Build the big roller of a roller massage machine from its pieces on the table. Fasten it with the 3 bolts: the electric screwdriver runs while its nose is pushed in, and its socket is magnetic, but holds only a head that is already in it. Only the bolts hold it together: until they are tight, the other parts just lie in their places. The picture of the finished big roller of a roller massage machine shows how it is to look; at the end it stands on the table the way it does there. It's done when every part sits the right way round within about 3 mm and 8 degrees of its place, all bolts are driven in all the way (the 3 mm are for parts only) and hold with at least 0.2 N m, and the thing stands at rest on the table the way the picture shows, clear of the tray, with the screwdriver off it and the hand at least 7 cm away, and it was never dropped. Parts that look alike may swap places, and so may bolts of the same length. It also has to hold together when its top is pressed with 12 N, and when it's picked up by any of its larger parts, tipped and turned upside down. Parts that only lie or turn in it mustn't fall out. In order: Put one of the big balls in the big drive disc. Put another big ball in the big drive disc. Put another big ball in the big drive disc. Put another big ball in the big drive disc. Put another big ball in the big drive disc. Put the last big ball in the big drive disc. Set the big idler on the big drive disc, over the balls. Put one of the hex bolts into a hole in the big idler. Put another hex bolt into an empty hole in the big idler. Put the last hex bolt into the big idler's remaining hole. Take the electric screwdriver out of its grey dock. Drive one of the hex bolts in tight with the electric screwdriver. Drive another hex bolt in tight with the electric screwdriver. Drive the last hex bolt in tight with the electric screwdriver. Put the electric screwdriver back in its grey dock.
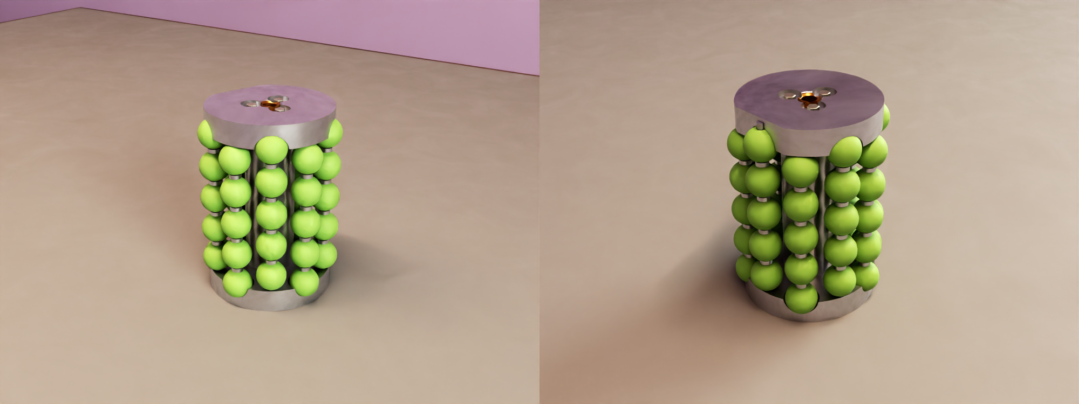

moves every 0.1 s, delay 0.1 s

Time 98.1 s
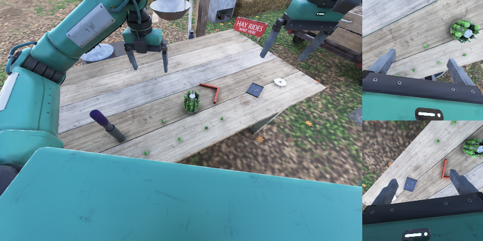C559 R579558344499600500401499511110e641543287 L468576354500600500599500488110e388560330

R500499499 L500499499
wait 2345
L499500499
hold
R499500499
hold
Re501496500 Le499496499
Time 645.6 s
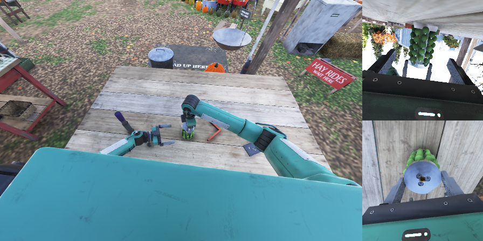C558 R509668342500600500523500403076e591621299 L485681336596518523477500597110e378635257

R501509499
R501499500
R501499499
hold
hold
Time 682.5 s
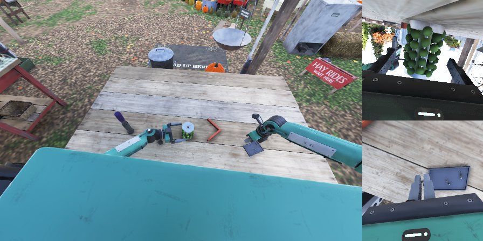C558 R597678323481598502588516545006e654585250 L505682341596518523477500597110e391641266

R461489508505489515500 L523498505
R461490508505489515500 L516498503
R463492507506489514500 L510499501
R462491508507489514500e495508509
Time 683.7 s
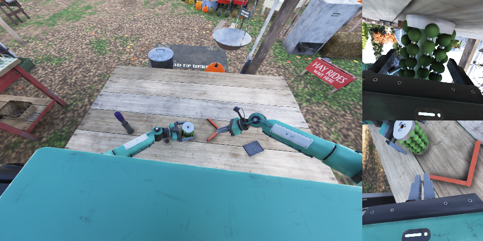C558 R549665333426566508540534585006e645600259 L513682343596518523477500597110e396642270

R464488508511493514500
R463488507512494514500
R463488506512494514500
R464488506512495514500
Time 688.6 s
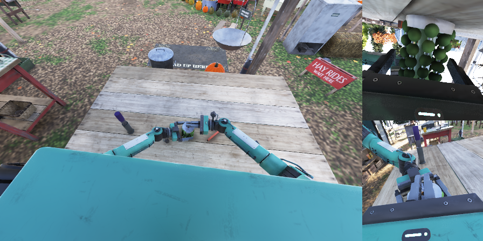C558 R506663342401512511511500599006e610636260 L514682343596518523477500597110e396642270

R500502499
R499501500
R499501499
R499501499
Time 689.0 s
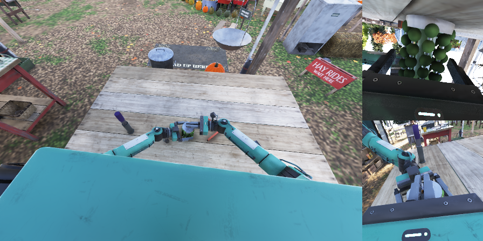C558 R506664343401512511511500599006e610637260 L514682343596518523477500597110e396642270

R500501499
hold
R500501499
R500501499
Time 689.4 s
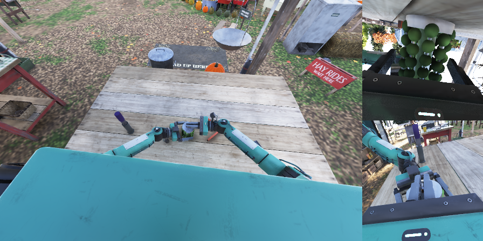C558 R506665343401512511511500599006e610637260 L513682343596518523477500597110e396643270

R500501499
R500500499
R500500499
R500501499
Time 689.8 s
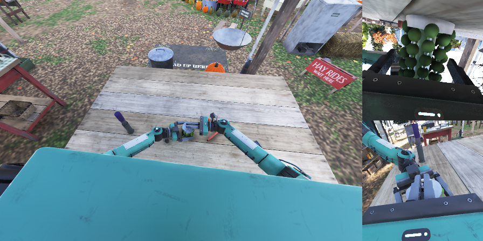C558 R506665343401512511511500599006e609637260 L514682343596518523477500597110e396642270

R500502499
R500503499
R500502499
R500501499
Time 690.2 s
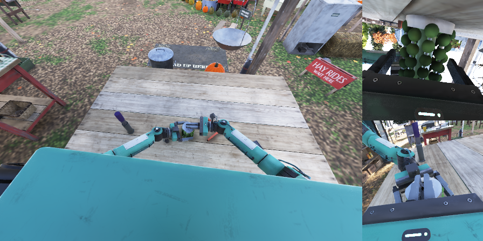C558 R506666343401512511511500599006e609637260 L514682343596518523477500597110e396642270

hold
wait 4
R500499499500500500514
R500499499500500500507
hold
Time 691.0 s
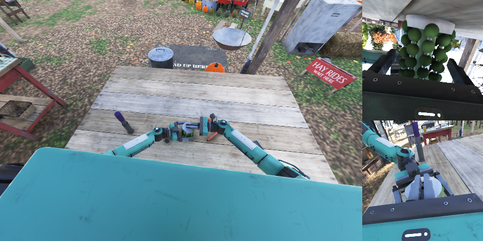C558 R506667343401512511511500599020e609638260 L514682343596518523477500597110e396642270

hold
hold
hold
hold
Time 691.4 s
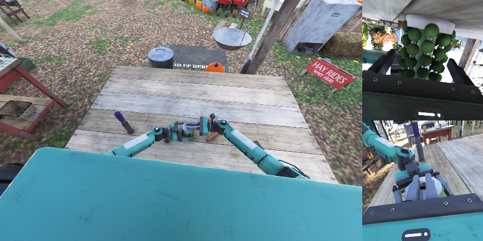C558 R506667343401512511511500599013e609638260 L514682343596518523477500597110e396642270

hold
hold
hold
hold
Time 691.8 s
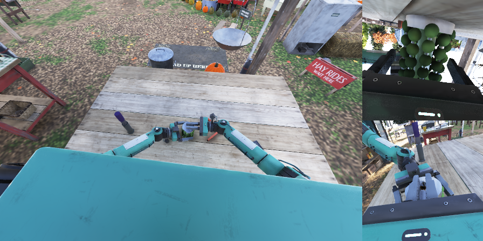C558 R506667343401512511511500599013e609637260 L514682343596518523477500597110e396642270

hold
hold
hold
hold
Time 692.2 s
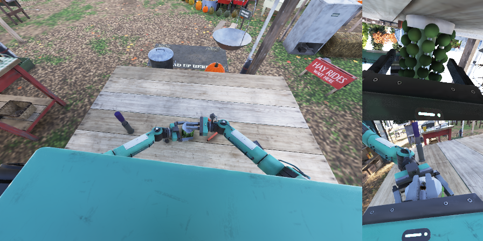C558 R506667343401512511511500599013e609637260 L514682343596518523477500597110e396642270

hold
hold
hold
hold
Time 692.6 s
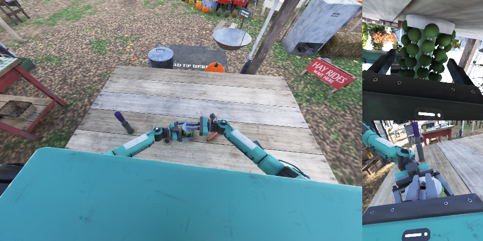C558 R506667343401512511511500599013e609638260 L514682343596518523477500597110e396642270

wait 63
R500498499
R501494499
R504488499e508493503
R513481498
R526479497502500498505
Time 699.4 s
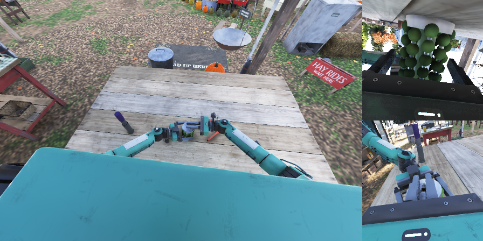C558 R508662342401512511511500599013e613635260 L514682343596518523477500597110e396643270

R540482494507499494500
R547489492512497490500
R547499490516495485500
R545507491519494482500
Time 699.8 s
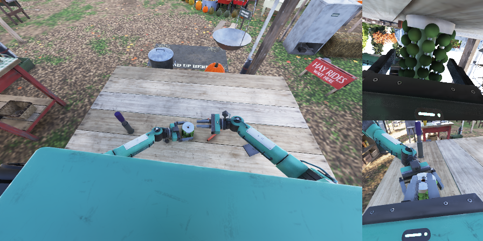C558 R526658340404524511507484598018e626626256 L513682343596518523477500597110e396643270

R543510492520493482500
R542510492520491482505
R541510491519490481500
R542510491519489481500
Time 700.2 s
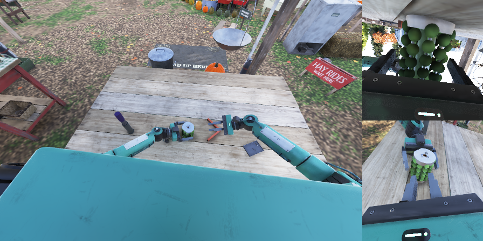C558 R544663337412546510487456589023e637616252 L513682343596518523477500597110e396643270

R543509491518487481503
R544508490517486481505
R544508490515485482500
R544508490514484482503
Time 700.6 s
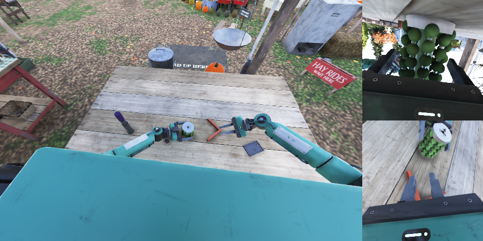C558 R563667333425566508458443570028e645607248 L513682343596518523477500597110e396643270

R545509490514483482500
R545509490513483481503
R545509490512482482500
R544508491511481482503
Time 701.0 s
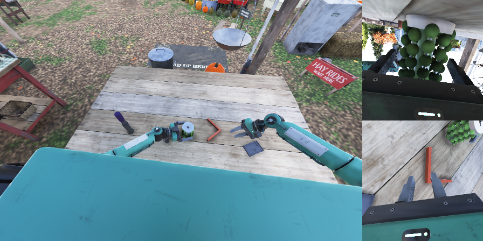C558 R582671329443582506428447545034e650598244 L513682343596518523477500597110e396643270

R544508492510480482500
R544507492508479482500
R545507491507478482500
R544507490506478482505
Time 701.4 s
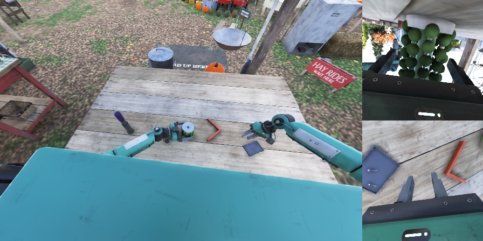C558 R601675326464593504408464513037e653592242 L513682343596518523477500597110e396643270

R543506490504478483500
R539506491503480484503
R527505494502487489500
R514504496500493494500
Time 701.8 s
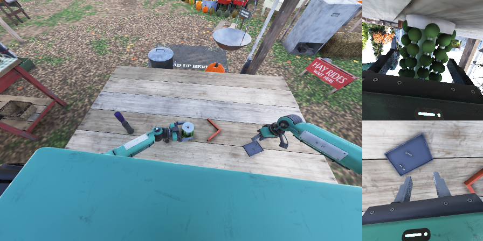C558 R617678323484599502402484485045e655588240 L513682343596518523477500597110e396643270

R509503498500495496500
R508503498500495496500
R506503498500495496500e502494507
R506503499500495497500e504483513
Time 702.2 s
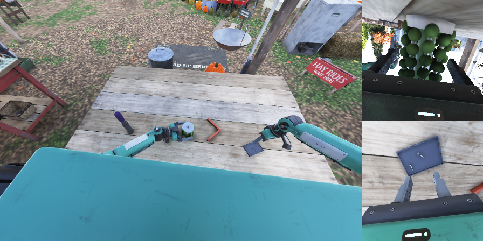C558 R621680322489599501403490478045e655587241 L513682343596518523477500597110e395643270

R508502499501496497500e505475517
R507503499501496497500e504472520
R508503497500496497500e502471522
R510508496499495496500e500472526
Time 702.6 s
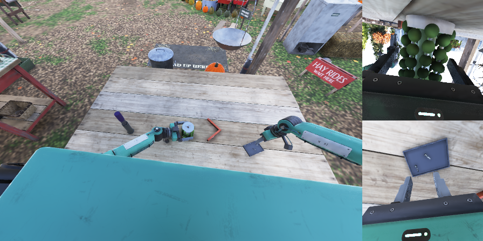C558 R624682322494600501404494472045e657576249 L513682343596518523477500597110e396643270

R511517496500495496500e497477531
R510523496500495496500e494484533
R507519497
R502514497e495501514
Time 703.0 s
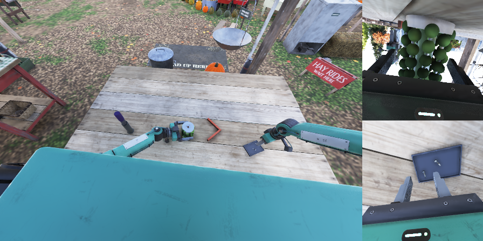C558 R628689321498600501406499466045e655568259 L513681343596518523477500597110e395642270

R499507497
R498501498
hold
R499499499
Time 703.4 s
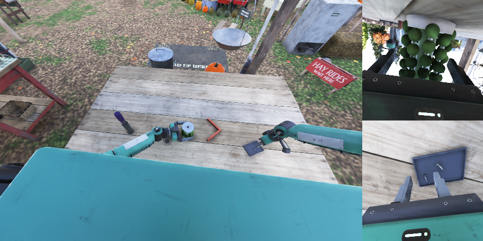C558 R628692321498600500406499466045e654569261 L513682343596518523477500597110e395642270

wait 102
R499499499500500499496
R499500499
R498501499500500500492
R498503499
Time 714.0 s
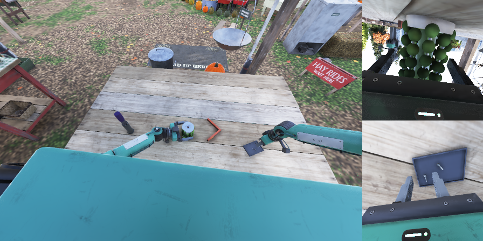C558 R628692321499600500406499466033e654569261 L513682343596518523477500597110e395642270

R497504499500500500490
R497504499
R497504498500501500493
R498504498
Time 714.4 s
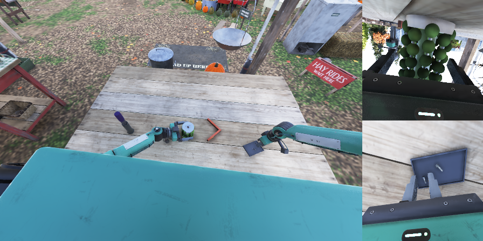C558 R628694321499600500406499466016e654570263 L513682343596518523477500597110e395642270

R498504499500500500497
R498503499
R498503499
R499503499
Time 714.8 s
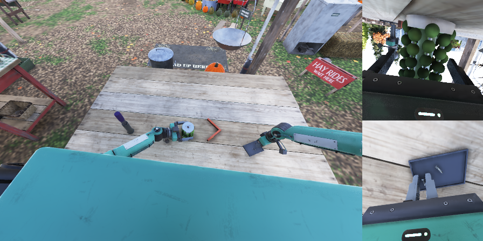C558 R627696320499600500406499466013e653571263 L513682343596518523477500597110e395642270

R499503499
R499502499
R499502499500501499503
R499502500
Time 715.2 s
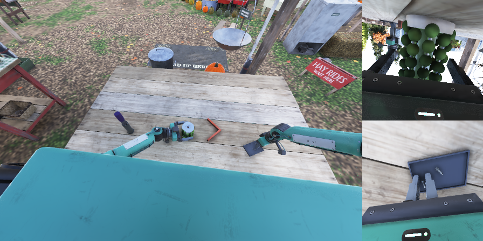C558 R627698320499600500406499466013e653572264 L513682343596518523477500597110e395642270

R499502500500500500500
R499499499500500500496
hold
hold
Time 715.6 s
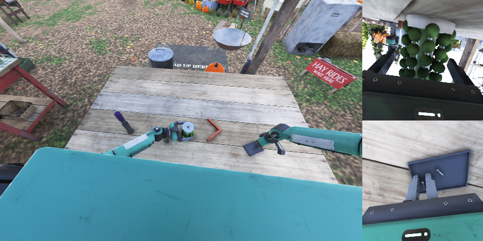C558 R627698320499600500406499467012e653572265 L513682343596518523477500597110e396643270

hold
hold
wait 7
R499498499501500500488
hold
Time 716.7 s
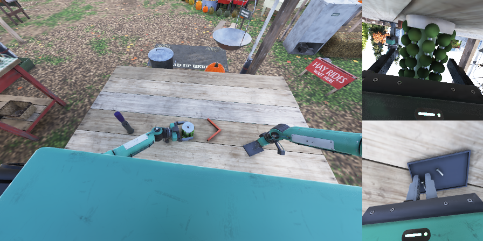C558 R627698320499600500406499467011e653572264 L513682343596518523477500597110e395642270

hold
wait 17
R500498499
R500493499
R499486499
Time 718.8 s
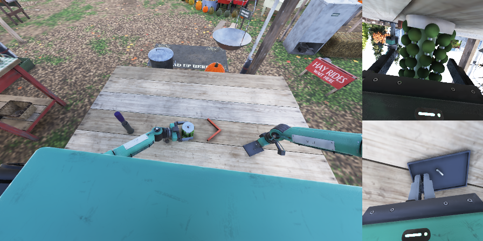C558 R627698320499600500406499467006e653572263 L513682343596518523477500597110e395642270

R497476500500501501500
R492467501500504503500
R478462503500510507500
R465464504499516511500
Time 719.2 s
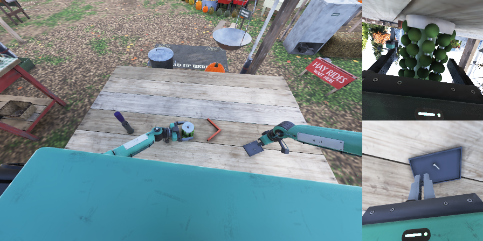C558 R625687321496600501404497471006e656567258 L513682343596518523477500597110e395642270

R457472506498520515500
R454481507498521516500
R454487507497522517500e498502507
R454490506496522517500
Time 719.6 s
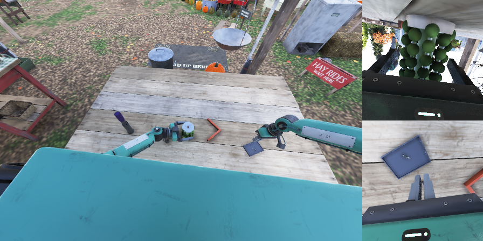C558 R607676323476597502403476500006e656566258 L513682343596518523477500597110e395643270

R453490507495522517500
R453489506493521517500
R454488506492520517500
R454488507491519517500
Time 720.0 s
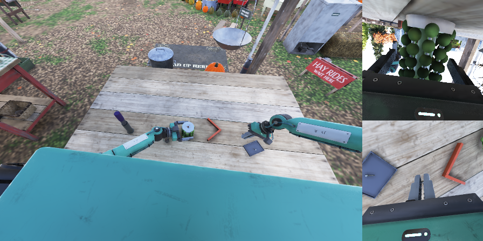C558 R588672326454589504417455532006e655569261 L513681343596518523477500597110e395642270

R454490507490519517500e493510514
R454490507489519517500
R454489507487518518500
R455488506486516518500
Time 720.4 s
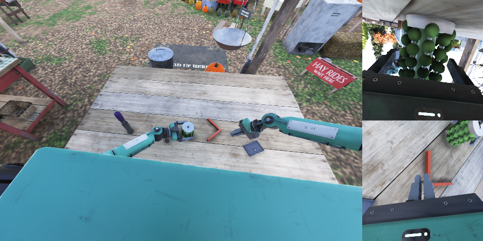C558 R569668329435576507442445560006e652574266 L513681343596518523477500597110e395642270

R456487507486516518500
R454487507485515518500e489519513
R454488507484514518500
R454487507484513517500
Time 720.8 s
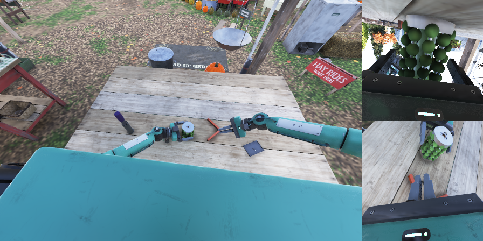C558 R550663333419558508472450582006e647582271 L513682343596518523477500597110e395642270

R456488507483512517500
R457487507482510518500
R457487507481509519500e481528512
R457487507481508518500
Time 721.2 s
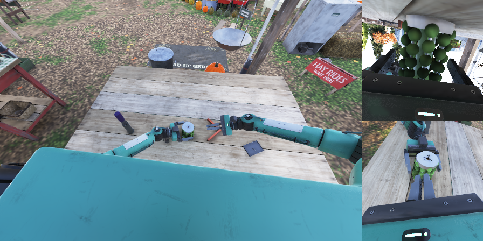C558 R532658336408538509497470595006e641593276 L513682343596518523477500597110e396642270

R456487506481507518500
R458491505481506517500
R464503504485504513500
R473514503490502509500
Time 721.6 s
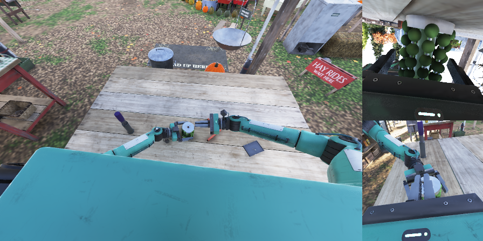C558 R514655339402517510510499599006e631606279 L513682343596518523477500597110e396642270

R484517501
R493513499
R498506498
R499501498500500500500
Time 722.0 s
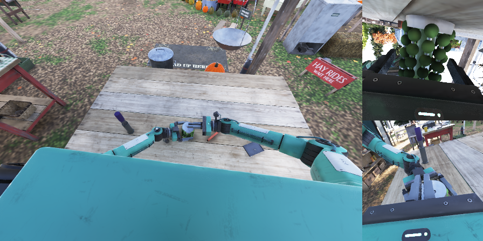C558 R508661339401512510511506599006e626612279 L513682343596518523477500597110e396642270

R500500499
hold
hold
hold
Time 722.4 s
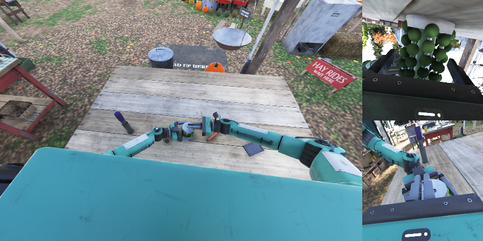C558 R508661339401512510511506599006e626612279 L513682343596518523477500597110e396642270

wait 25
R500500499
R500501499498500500500
R500503499497500501500
R501503499
R501503499499500500500
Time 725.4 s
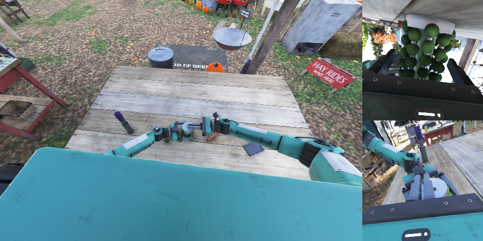C558 R509662339401511510511509599006e625613279 L513682343596518523477500597110e396642270

R500503499
R499502499
R499501499
R500501499
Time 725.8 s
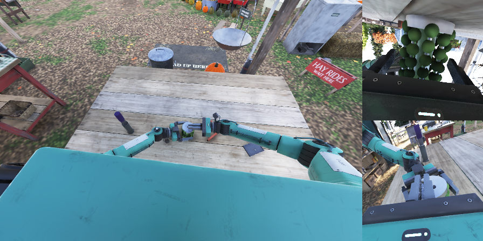C558 R509664339401512510511510599006e625613279 L513682343596518523477500597110e396642270

R500502498e499500502
hold
R500501499
hold
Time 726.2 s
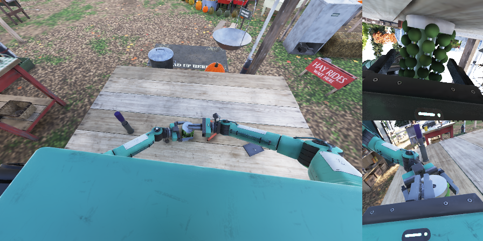C558 R509664339401511510511509599006e625613280 L513681343596518523477500597110e396642270

hold
R500502499
R500503499
R499504499
R500499499
hold
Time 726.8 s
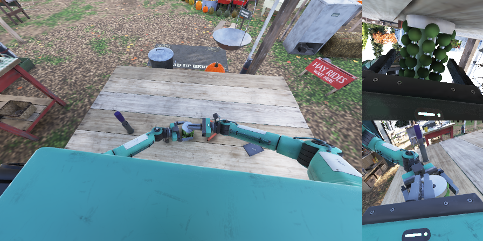C558 R509664340401511510511509599006e625613280 L513681343596518523477500597110e396643270

R499499499500500500500
R499499499
hold
hold
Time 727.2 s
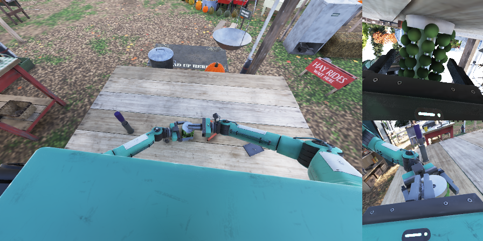C558 R509664339401511510511510599006e625613279 L513681343596518523477500597110e396642270

hold
hold
hold
hold
R500499499
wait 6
R500500499
hold
R500500499
R500501499
R500502499
R500503499
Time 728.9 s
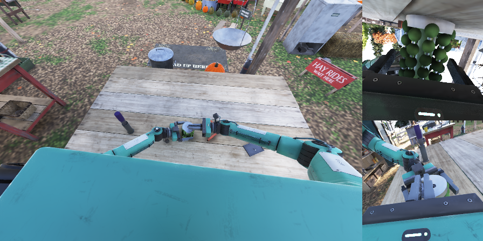C558 R509664339401511510511510599006e625614279 L513681343596518523477500597110e396642270

R500504499
R500499499
hold
hold
